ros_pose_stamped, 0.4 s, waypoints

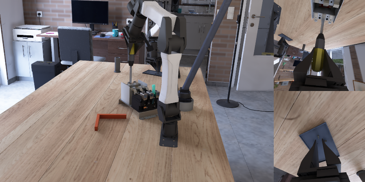R 163 -586 791, -7 5 -100, 58 82 0, 17. L 264 10 1031, 34 -48 -81, 82 58 1, 30. Camera 65 1336 1302, 12 -94 -33, -99 -14 3
right_pose: {position: {x: 0.1631, y: -0.5859, z: 0.7906}, orientation: {x: -0.303, y: -0.952, z: -0.013, w: 0.041}}
right_gripper: {position: 0.0171}
left_pose: {position: {x: 0.2639, y: 0.0104, z: 1.0305}, orientation: {x: 0.438, y: 0.845, z: -0.139, w: 0.275}}
left_gripper: {position: 0.0301}

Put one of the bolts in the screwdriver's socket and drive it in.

right_pose: {position: {x: 0.1631, y: -0.5857, z: 0.7907}, orientation: {x: -0.304, y: -0.952, z: -0.015, w: 0.043}}
right_gripper: {position: 0.0164}
left_pose: {position: {x: 0.2639, y: 0.0104, z: 1.0305}, orientation: {x: 0.437, y: 0.844, z: -0.141, w: 0.278}}
left_gripper: {position: 0.0201}
